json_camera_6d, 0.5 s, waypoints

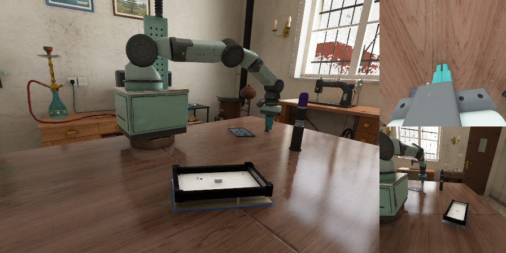R 429 5 1078, -2 97 26, 63 21 -74, 3. Camera 307, 2 -96 -27
{"arm": {"position": [0.429, 0.005, 1.078], "rotation": [0.772, -0.151, 0.617, 0.635, 0.214, -0.742], "gripper": 0.003}}

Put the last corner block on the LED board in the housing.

{"arm": {"position": [0.426, 0.003, 1.076], "rotation": [0.772, -0.151, 0.617, 0.635, 0.214, -0.742], "gripper": 0.044}}
